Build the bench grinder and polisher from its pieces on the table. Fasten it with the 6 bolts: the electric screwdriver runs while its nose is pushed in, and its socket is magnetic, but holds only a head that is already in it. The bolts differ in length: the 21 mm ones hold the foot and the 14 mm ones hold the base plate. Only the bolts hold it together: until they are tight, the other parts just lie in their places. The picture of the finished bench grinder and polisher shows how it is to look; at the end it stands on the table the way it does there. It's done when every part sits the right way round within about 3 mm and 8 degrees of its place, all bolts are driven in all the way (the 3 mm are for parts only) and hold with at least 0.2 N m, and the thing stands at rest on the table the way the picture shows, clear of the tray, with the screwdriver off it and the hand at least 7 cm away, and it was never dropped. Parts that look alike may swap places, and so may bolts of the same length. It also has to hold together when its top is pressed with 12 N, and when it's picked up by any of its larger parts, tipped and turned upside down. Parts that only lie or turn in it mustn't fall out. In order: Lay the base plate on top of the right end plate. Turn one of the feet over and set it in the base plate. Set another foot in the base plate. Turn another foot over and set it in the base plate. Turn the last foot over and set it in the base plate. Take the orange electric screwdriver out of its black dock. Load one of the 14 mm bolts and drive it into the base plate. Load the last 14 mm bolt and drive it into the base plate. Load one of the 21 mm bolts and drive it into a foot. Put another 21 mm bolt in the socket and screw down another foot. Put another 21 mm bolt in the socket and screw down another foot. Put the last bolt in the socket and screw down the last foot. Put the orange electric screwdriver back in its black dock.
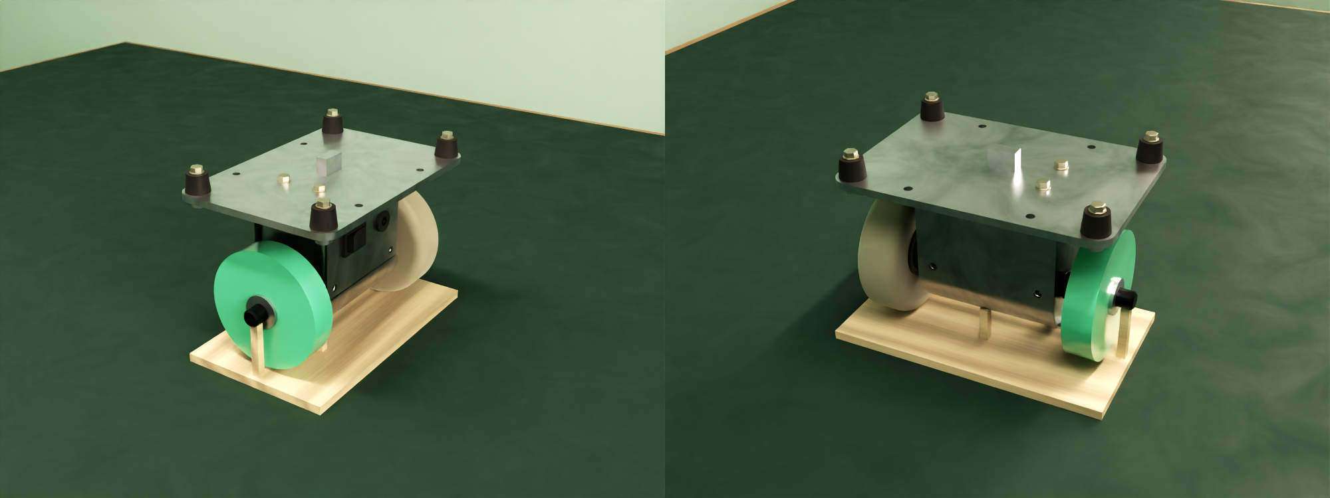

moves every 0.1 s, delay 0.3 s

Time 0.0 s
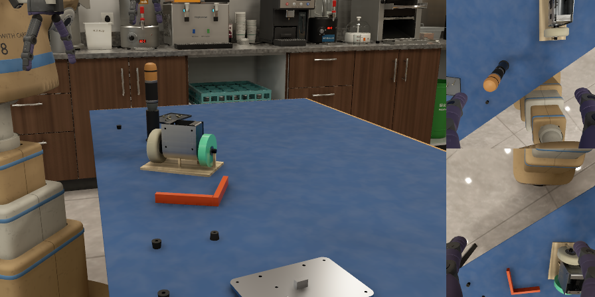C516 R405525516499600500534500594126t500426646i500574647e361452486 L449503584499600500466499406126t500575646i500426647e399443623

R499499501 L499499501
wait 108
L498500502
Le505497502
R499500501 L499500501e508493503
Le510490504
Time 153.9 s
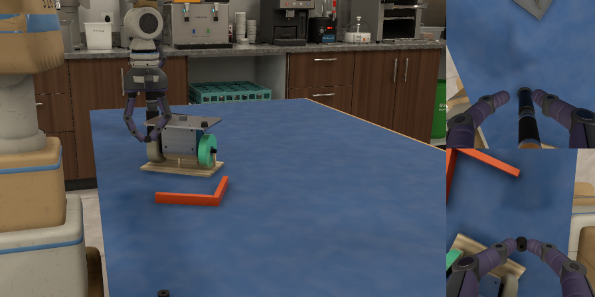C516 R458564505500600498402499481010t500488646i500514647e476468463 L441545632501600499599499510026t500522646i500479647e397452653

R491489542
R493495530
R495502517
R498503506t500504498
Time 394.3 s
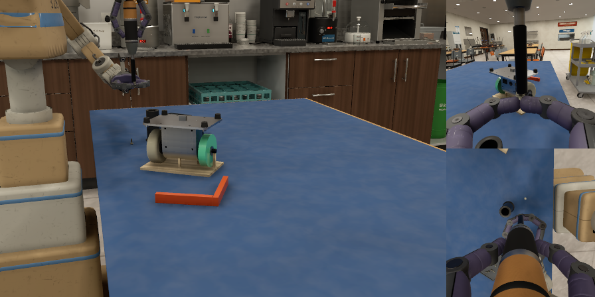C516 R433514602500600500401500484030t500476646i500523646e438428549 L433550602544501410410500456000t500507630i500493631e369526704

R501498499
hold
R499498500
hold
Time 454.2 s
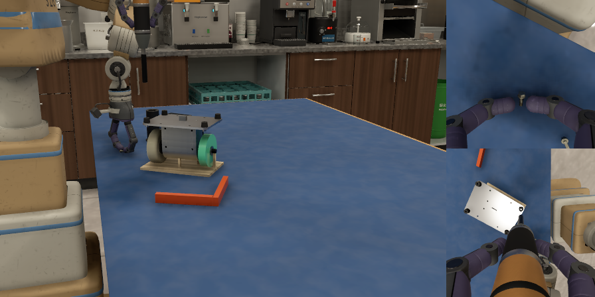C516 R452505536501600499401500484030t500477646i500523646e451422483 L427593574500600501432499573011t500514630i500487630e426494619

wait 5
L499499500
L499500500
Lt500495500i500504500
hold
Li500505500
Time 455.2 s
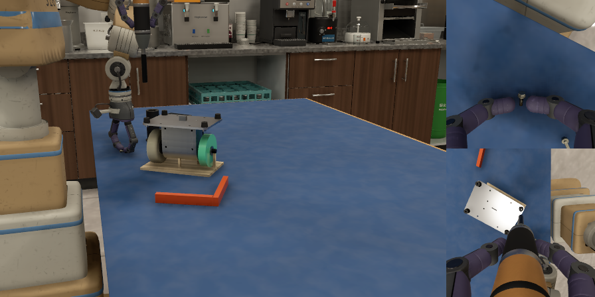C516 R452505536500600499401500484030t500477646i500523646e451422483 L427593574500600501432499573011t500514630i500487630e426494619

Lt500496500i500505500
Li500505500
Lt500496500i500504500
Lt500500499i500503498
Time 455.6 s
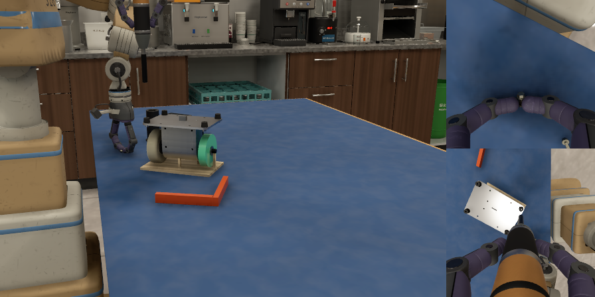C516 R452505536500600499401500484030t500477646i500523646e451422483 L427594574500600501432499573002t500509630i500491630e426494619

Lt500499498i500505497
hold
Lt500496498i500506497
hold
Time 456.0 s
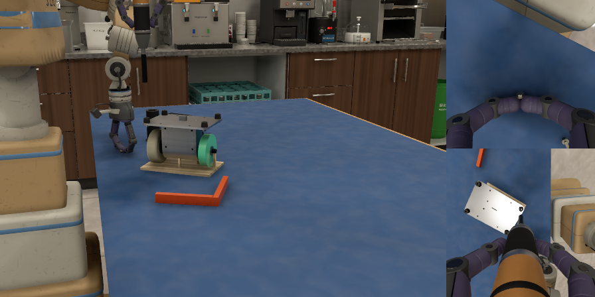C516 R452505536500600499401500484030t500477646i500523646e451422483 L427593574500600501432499573000t500508630i500493631e426494619

Lt500495498i500507496
Lt500495497i500508495
Lt500494497i500509495
Li500510494
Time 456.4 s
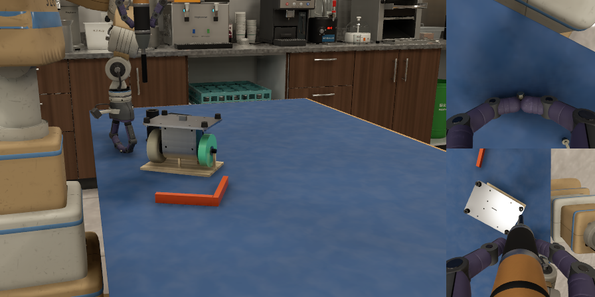C516 R452505536500600499401500484030t500477646i500523646e451422483 L427593574500600501432499573000t500508630i500493630e426494619

Lt500494496
hold
hold
hold
Le483538514
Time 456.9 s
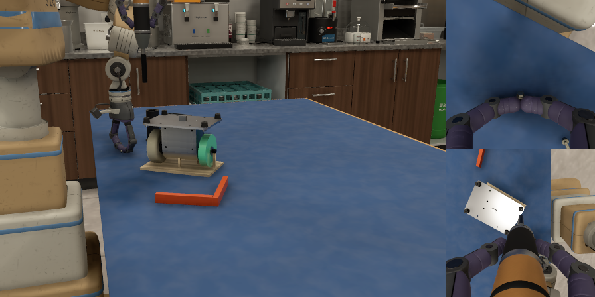C516 R452505536500600499401500484030t500477646i500523646e451422483 L427593574500600501432499573000t500508630i500493630e426494619

hold
L498499504i500510494
L499494501t500494497e503493500
L499491500
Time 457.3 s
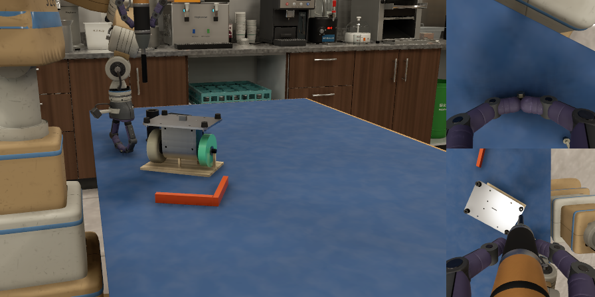C516 R452505535500600500401500484030t500477646i500523646e451422483 L427593573501600501432500573000t500508630i500493630e423500621

L500490500e505489500
L499491500
L498491501e505489500
L498493501
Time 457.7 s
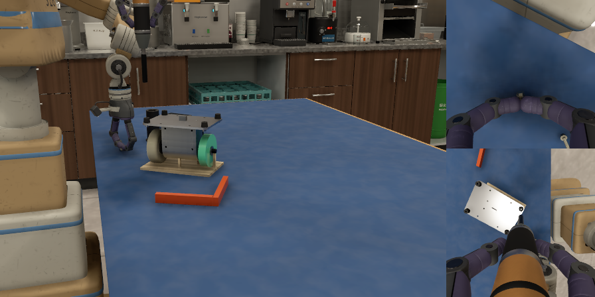C516 R452505536500600499401500484030t500477646i500523646e451422483 L427592574500600501432499573000t500507630i500493631e422502622

hold
hold
hold
hold
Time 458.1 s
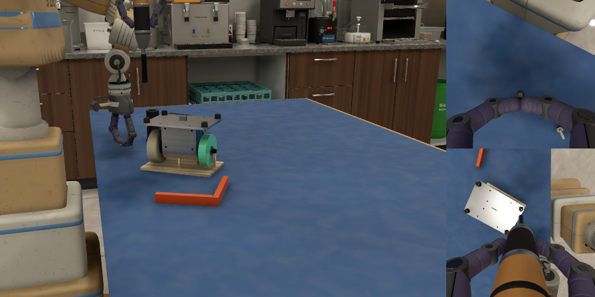C516 R452505536500600499401500484030t500477646i500523646e451423483 L427588574501600501432500573000t500507630i500493631e424498622

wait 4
Li500511493
hold
hold
hold
L499496500
L499492500e503490500
L499482500e507478499
L498471499e510467498
L498474499e509470498
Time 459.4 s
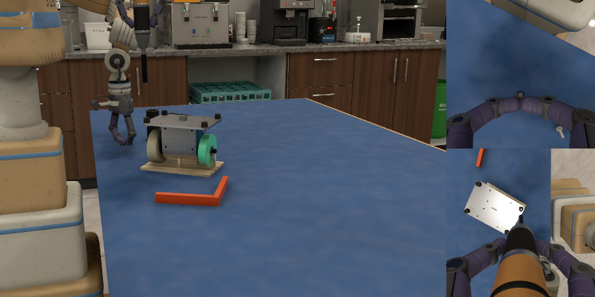C516 R452505536500600499401500484030t500477646i500523646e451423483 L427588574500600501432499573000t500507630i500493631e424498622

L499483500
L499492500e502490500
hold
hold
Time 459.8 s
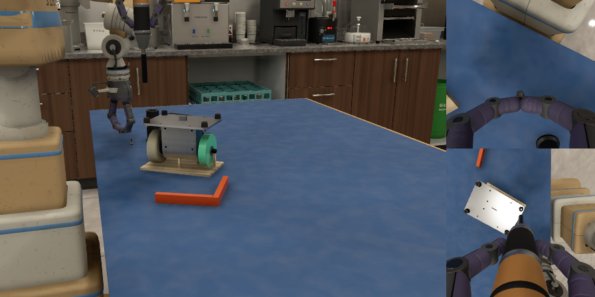C516 R452505536500600499401500484030t500477646i500523646e451422483 L427578574501600501432500573000t500507630i500493631e428487621

hold
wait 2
B500504500
Lt500495497 B500515500
B500529500
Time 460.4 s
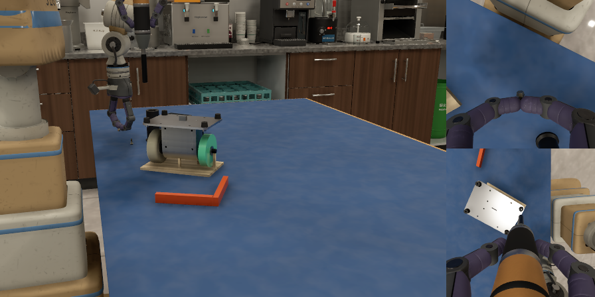C516 R452505536500600499401500484030t500477646i500523646e451422483 L427577574500600501432499573000t500507630i500493631e428484621

B500542501
B500552501
B500558501
L499498499 B501560501
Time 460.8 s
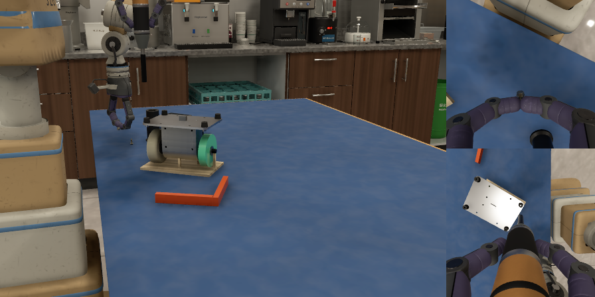C516 R451505541500600500401500484030t500477646i500523646e449422489 L425577579500600502432499573000t500507630i500493631e426484628

B501558501
B500553501
B500543501
B500529501
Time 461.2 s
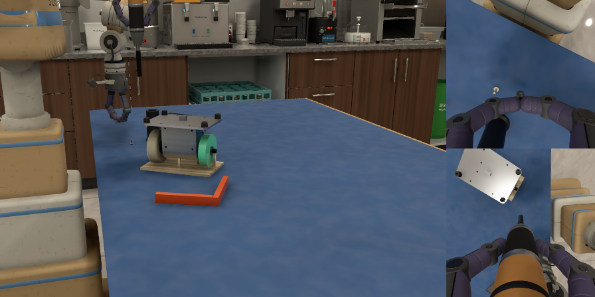C516 R444505565501600499401501484030t500477646i500523646e443422512 L418577603500600501432500573000t500507630i500493631e420484650

B500515501
hold
hold
hold
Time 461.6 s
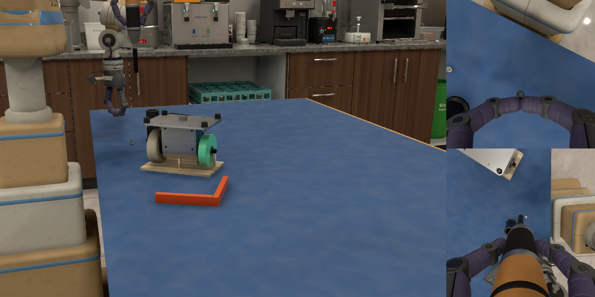C516 R438505584501600499401500484030t500477646i500523646e438422529 L413577621500600501432500573000t500507630i500493631e414484667

hold
hold
hold
hold
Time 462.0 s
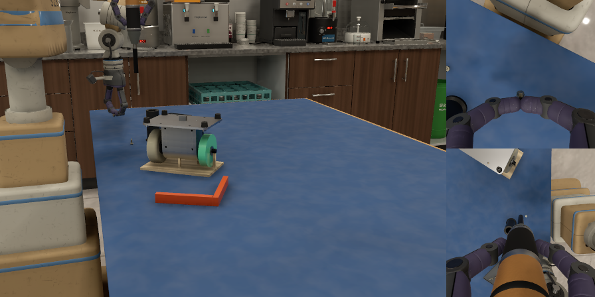C516 R439505583500600500401500484030t500477646i500523646e438422530 L413577621500600501432499573000t500507630i500493631e414484669

hold
hold
Li500511492
hold
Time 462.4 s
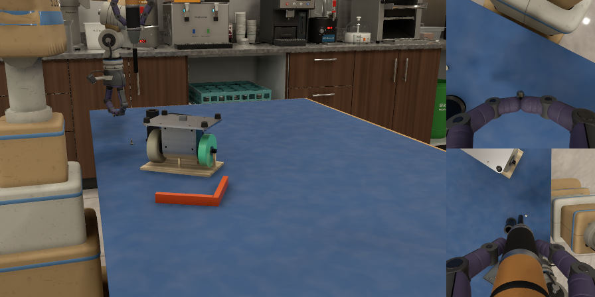C516 R439505583500600499401500483030t500477646i500523646e438422530 L413577622500600501432499573000t500507630i500493631e414484669

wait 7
L499498501
L499497503
L500496511
L502494523
L505491535
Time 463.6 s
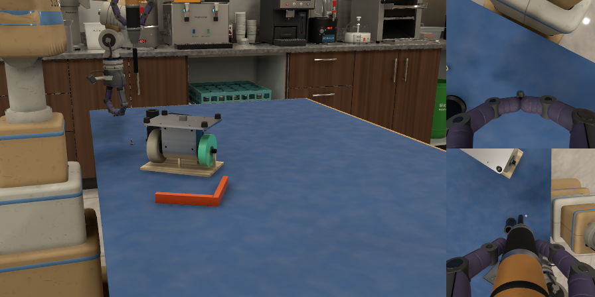C516 R439505583500600499401500483030t500477646i500523646e438422530 L413577621500600501432499573000t500507630i500493631e414484669

L506487545
L507486551
L508488553
L508491552e481486543
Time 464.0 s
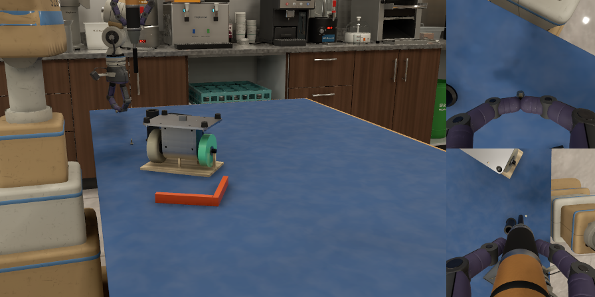C516 R439505583500600500401500483030t500477646i500523646e438422530 L414575630501600501432500573000t500507630i500493631e413482677

L508494552
L509495546499498499500
L509495535496496498500
L509495518490491496500
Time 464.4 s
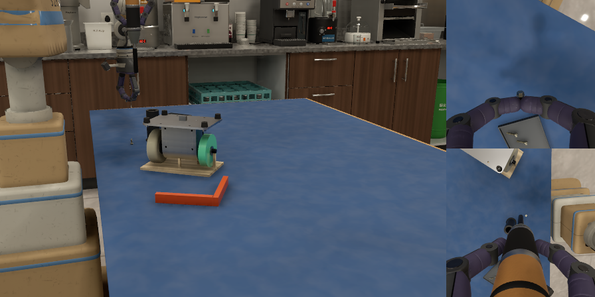C516 R439505583501600499401500483030t500477646i500523646e438422530 L418571652501600501432500573000t500507630i500493631e406476697

L509496496483486494500
L508498478478482493500
L507499469475480493500e472520521
R499498500 L507500467472479495500
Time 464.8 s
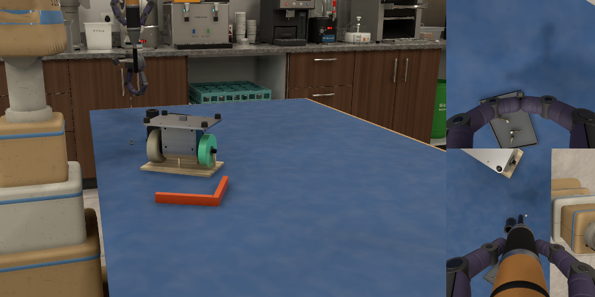C516 R439505584501600499401500483030t500477646i500523646e438422530 L422569667504600494427507568000t500507630i500493631e396474712

R499499501 L508499468471480497500
R500503507 L509499468470481498500t500495498
R502507515 L509500467469482499500
R503511523 L509501467467483501500
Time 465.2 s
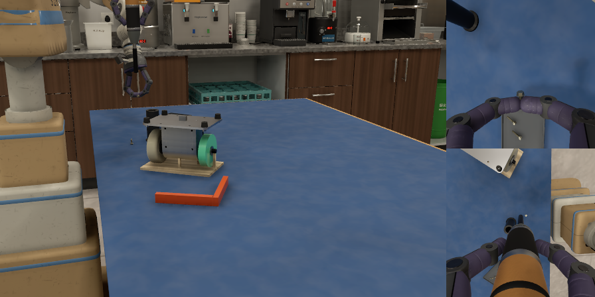C516 R438505584501600499401500483030t500477646i500523646e438422530 L426569655518591463413533538000t500507630i500493631e384482721

R503513527 L509501467467485502500
R503515528 L509501466466487504500e491537486
R503515527 L508501465466489505500
R504514527 L508501464466491505500
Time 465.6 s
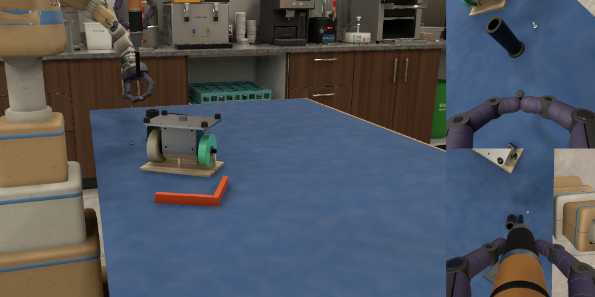C516 R439508590500600499401500483030t500477646i500523646e439424537 L431568641532568434409540497000t500507630i500493631e374495723

R504514526 L510501464466493506500
R504513525 L509501467469495506500
R503511522 L507501473474497505500
R502508516 L504501480482498504500
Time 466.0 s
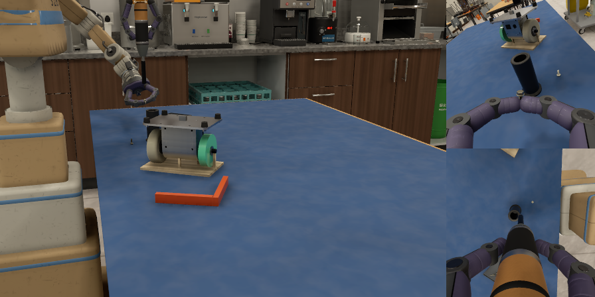C516 R441516603500600499401500484030t500477646i500523646e439429551 L436568627541534415409524466000t500507630i500493631e371511715

R500504508 L501501488490499502500
R499500502
L499499497
hold
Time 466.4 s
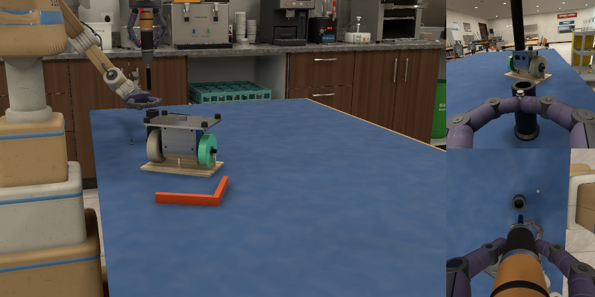C516 R443522612500600499401500483030t500477646i500523646e437434561 L440568617543504410410503457000t500507630i500493631e371526700

hold
hold
hold
hold
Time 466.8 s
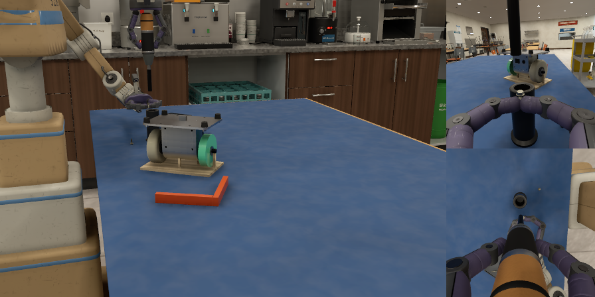C516 R443522613500600499401500483030t500477646i500523646e437435562 L440568616544501410410501456000t500507630i500493631e371527698

hold
hold
hold
hold
hold
hold
Lt500496498
hold
hold
hold
hold
hold
hold
Li500512491
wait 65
L500499497
L501499495
L502500493
L502501491
L502500491
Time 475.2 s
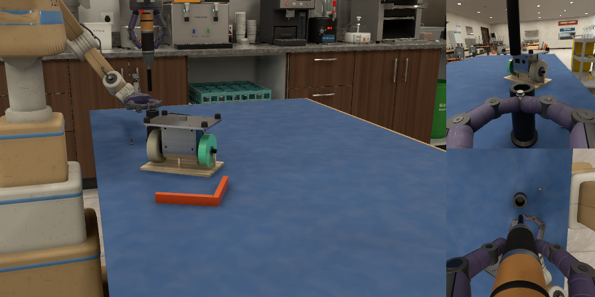C516 R443522613501600499401500483030t500477646i500523646e437435561 L440568616544501410410501456000t500507630i500494631e371527698

L502500492i500512490
L501500494
L500499495
L500499497
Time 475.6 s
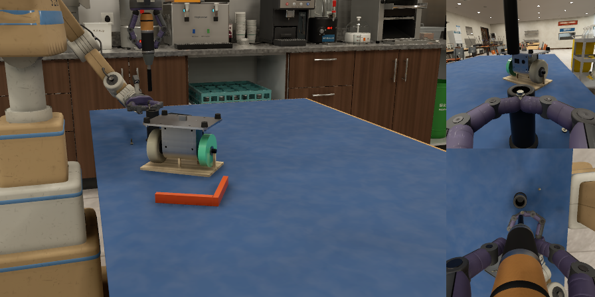C516 R443522613501600499401500483030t500477646i500523646e437435561 L441569613544501410410501456000t500507630i500494631e372528695

hold
hold
L499498499
hold
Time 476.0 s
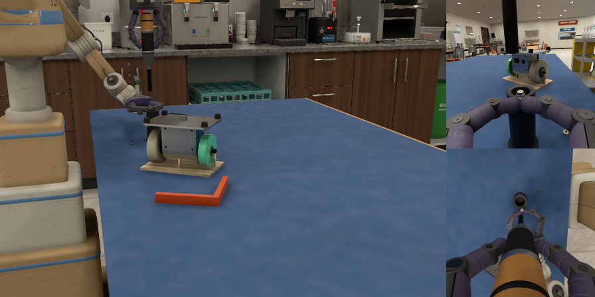C516 R443522613501600499401500483030t500477646i500523646e437435561 L442569611544501410410501456000t500507630i500494631e373528694

hold
hold
hold
hold
hold
hold
L499499498
hold
hold
L499498498t500496499
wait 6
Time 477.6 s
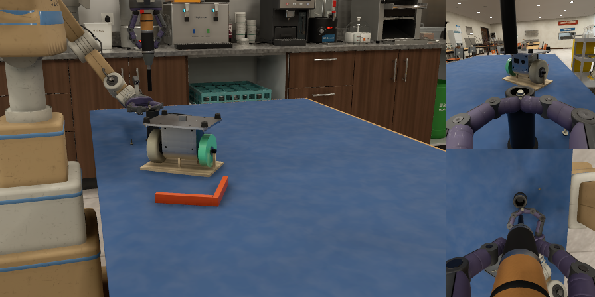C516 R443522613501600499401500483030t500477646i500523646e437435561 L442569611544501410410501456000t500507630i500494630e373528694

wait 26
L500499499
hold
hold
hold
hold
hold
Lt500497499
hold
hold
hold
hold
hold
hold
hold
hold
hold
hold
hold
hold
hold
hold
hold
hold
R499500498
R499503497
R498510494
R498516493
R498517494
R499513496
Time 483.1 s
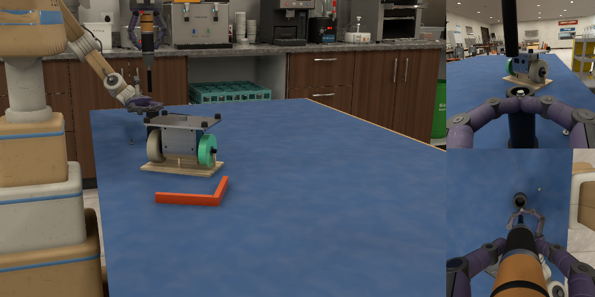C516 R443523613501600499401500483030t500477646i500523646e438435561 L442569611544501410410501456000t500507630i500494630e373528694

R499507497
R499502497 L499498498
hold
R499498498
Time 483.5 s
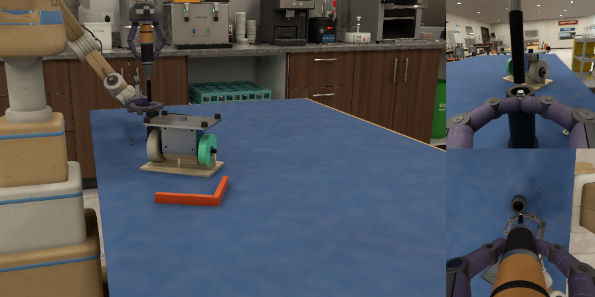C516 R443531611500600499401500483030t500477646i500523646e441440561 L442569611544501410410501456000t500507630i500494630e373528694

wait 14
R499498499
R499499499
hold
R499500499
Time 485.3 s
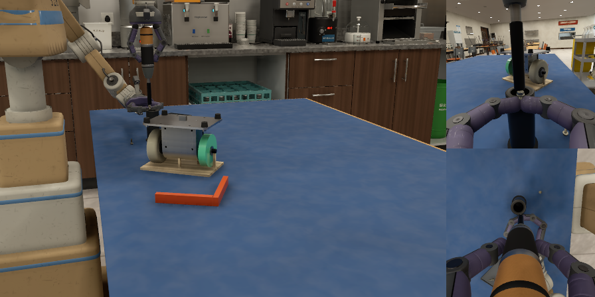C516 R443532611501600499401500483030t500477646i500523646e441440561 L442569611544501410410501456000t500507630i500494630e373528694

R498500499
hold
hold
R499499499 L500498499
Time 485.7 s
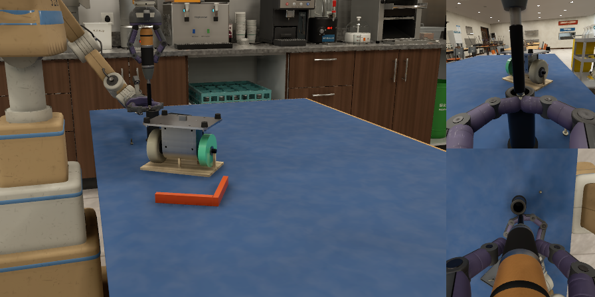C516 R442533611500600499401500483030t500477646i500523646e441441561 L442569611544501410410501456000t500507630i500494630e373528694

hold
R499498499
R498498500
R498498499
R498499498
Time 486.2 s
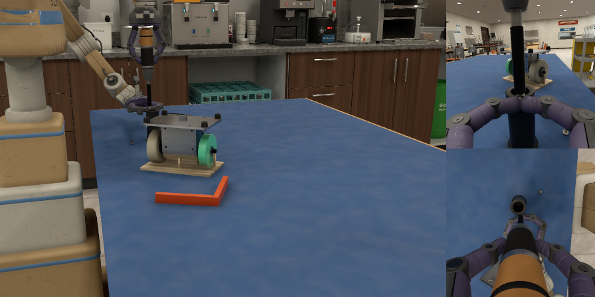C516 R442533611501600499401500483030t500477646i500523646e441441561 L442569611544501410410501456000t500507630i500494630e373529694

R498499496
R499499496
Li500512490
R501498498
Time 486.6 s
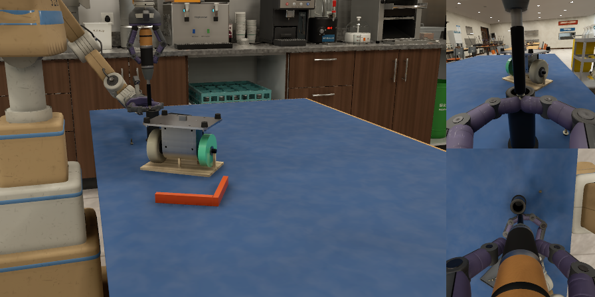C516 R442533611501600499401501483030t500477646i500523646e441441561 L442569611544501410410501456000t500507630i500494630e373528694

R501498499
R500498500
hold
R498498499
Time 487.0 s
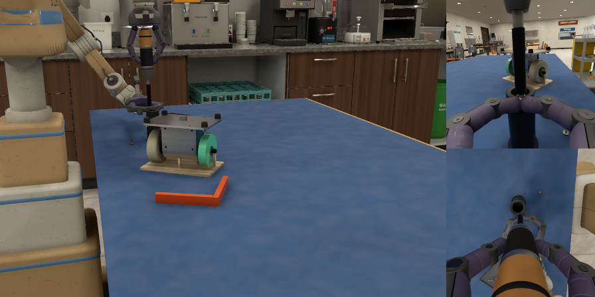C516 R442533611501600499401501483030t500477646i500523646e441441561 L442569611544501410410501456000t500508630i500494630e373528694

hold
hold
hold
hold
